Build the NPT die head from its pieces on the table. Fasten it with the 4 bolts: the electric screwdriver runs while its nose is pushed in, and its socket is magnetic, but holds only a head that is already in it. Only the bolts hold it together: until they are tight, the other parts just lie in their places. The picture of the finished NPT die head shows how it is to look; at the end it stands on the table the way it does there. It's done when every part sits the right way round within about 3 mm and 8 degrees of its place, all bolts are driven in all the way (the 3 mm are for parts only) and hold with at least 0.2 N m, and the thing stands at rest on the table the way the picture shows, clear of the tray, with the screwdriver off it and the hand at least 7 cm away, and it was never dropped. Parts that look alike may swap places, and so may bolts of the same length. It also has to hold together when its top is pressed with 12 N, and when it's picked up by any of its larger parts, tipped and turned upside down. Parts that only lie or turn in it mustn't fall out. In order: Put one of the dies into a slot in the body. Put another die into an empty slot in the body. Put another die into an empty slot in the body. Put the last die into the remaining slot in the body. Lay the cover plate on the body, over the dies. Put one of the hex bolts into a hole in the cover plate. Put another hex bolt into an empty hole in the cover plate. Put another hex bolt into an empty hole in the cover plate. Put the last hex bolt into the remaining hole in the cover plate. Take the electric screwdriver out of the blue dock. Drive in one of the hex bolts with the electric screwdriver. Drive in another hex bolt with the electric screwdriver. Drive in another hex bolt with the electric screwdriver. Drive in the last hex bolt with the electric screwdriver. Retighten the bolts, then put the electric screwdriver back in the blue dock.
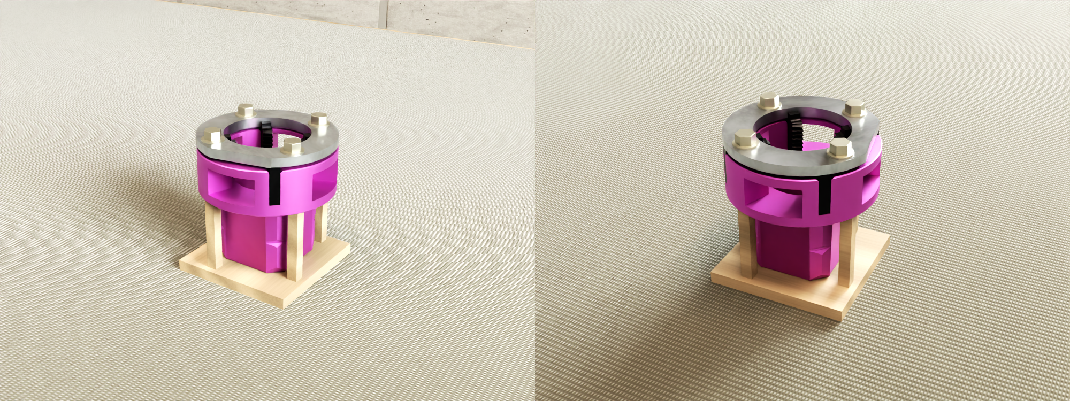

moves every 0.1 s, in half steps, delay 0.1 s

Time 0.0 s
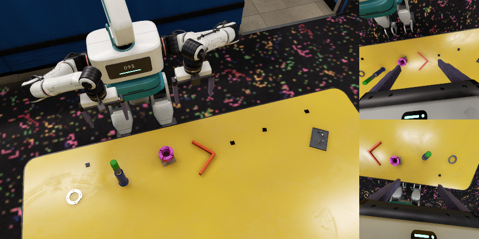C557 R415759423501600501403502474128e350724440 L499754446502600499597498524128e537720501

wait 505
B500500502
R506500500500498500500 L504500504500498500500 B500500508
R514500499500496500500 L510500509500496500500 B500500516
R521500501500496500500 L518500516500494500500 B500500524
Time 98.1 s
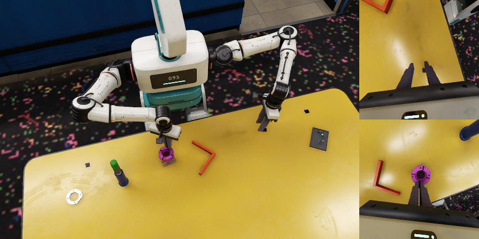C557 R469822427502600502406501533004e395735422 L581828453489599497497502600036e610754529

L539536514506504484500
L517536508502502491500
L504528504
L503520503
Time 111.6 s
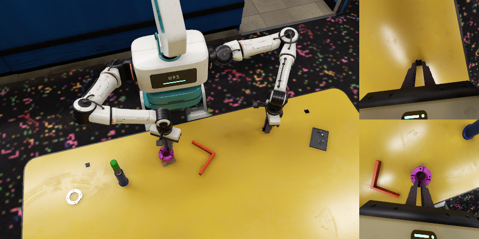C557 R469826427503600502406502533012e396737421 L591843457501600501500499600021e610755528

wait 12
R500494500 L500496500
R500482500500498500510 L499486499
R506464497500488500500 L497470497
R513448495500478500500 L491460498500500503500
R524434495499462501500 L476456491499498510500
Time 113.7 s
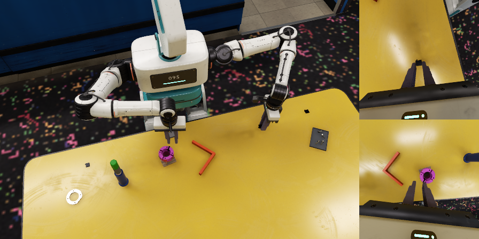C557 R476806425502600502400502493022e400731423 L581831454489599498497502600021e610755529

R517480494497470500500 L404486466492494539500
R510496495500486500500 L402486467490492540500
R501504499500496500500 L401486469490492540500
R500506500 L401482469490494540500
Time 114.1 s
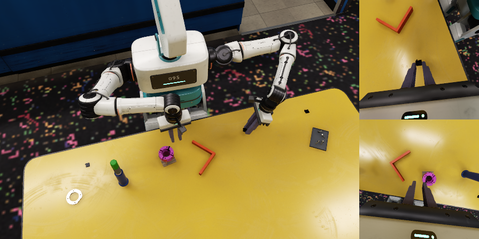C557 R480800424501600502405501469022e404730423 L560828447462592490491507599021e611758526

R500504500 L402480467490494540500
L405480470492494539500
L408478473493494540500
L408478473493494540500
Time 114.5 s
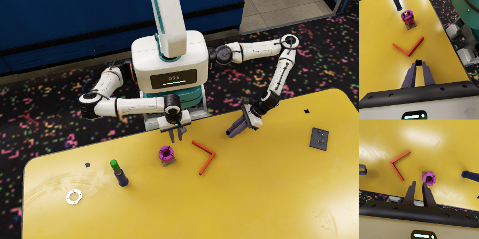C557 R479801424501600502405501469022e404730423 L538823440437576483484509598021e611761521

L408480475493494540500
L407482474493496540500
L407480471493496540500
L407480468493496540500
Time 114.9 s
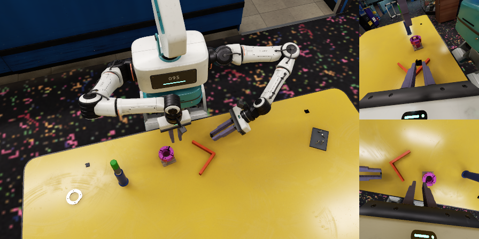C557 R479801424501600501405501469022e404730423 L517818434418553477478507597021e612768514

L408480467495496541500
L410480468495496541500
L410480468494496538500
L418482474494498533500e456600465
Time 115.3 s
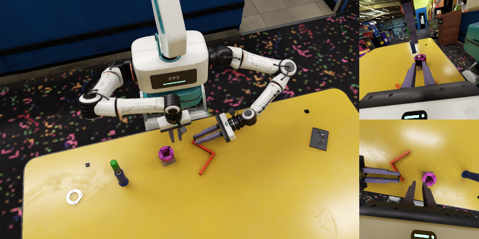C557 R479801424501600501405501469022e404730423 L496813427407524474474503596021e609784503

L433486479497498527500
L450492484499498518500
L464494492499500510500
L479498497499500504500
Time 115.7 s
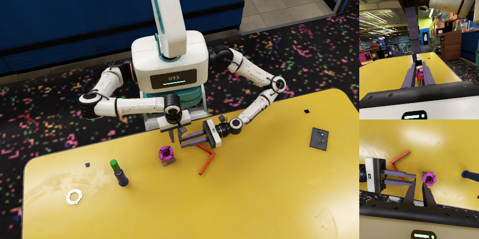C557 R479801424501600501405501469022e404730423 L481809422404503472472499596021e599802496

L489498498
hold
L499500499
hold
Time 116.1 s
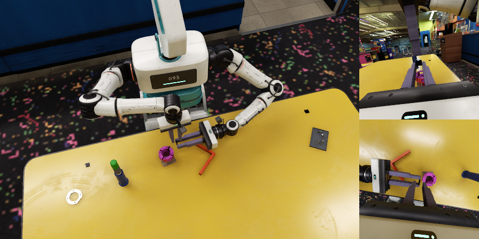C557 R479801424501600501405501469022e404730423 L477809422404501472472499596021e597805494

L500500500
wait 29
R500504500
R500510500
R499516499
R500520497501500499500
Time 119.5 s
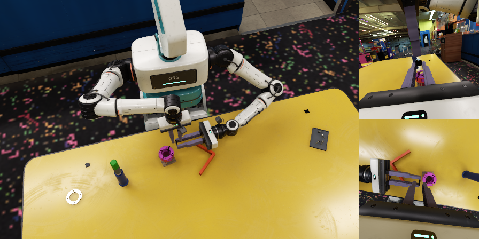C557 R479802424501600501405501469022e404731422 L477809422404501472472499596021e597805494

R500520497
R499516499
R500512500
R500508500
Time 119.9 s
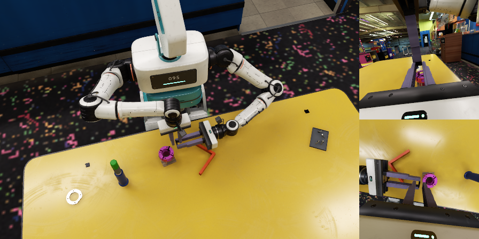C557 R479806423501600502405502469022e404733421 L477809422404501472472499596021e597805494

R500504500
hold
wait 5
R500500500501500501478
hold
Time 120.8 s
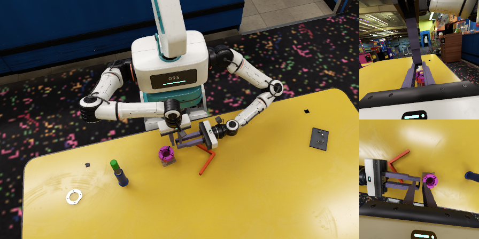C557 R479807423501600502405502469022e404733421 L477809422404501472472499596021e597805494

hold
hold
hold
hold
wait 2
